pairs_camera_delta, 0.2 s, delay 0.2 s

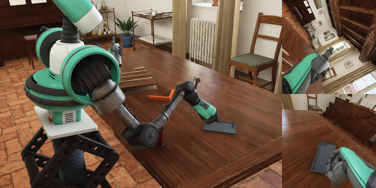R 322 133 1311, 15 74 66, 85 24 -47, 0, tips 17 41 104, 19 54 106, 6 45 62, -10 43 56, -22 42 51. L -95 -296 1653, 87 -45 21, 39 37 -84, 0, tips 69 -94 79, 21 -34 76, 5 -28 65, -11 -27 61, -26 -31 67. Base. Camera 706, -4 -91 -41

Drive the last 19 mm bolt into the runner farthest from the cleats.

R: position x=-4 y=-29 z=+37 rotation rx=+8.1 ry=-10.2 rz=-9.5 thumb thumb_x=+3 thumb_y=+13 thumb_z=-7 index index_x=+3 index_y=-12 index_z=-8 middle middle_x=+0 middle_y=+0 middle_z=+0 ring ring_x=+0 ring_y=+0 ring_z=+0 little little_x=+1 little_y=-1 little_z=+1 | L: position x=+86 y=+16 z=-30 rotation rx=-8.1 ry=+1.1 rz=-7.4 thumb thumb_x=-5 thumb_y=-2 thumb_z=+2 index index_x=+0 index_y=+0 index_z=-6 middle middle_x=+0 middle_y=-3 middle_z=-5 ring ring_x=+0 ring_y=-1 ring_z=-4 little little_x=+0 little_y=-1 little_z=-4 | base forward=+0 left=+0 turn_left=+0.0
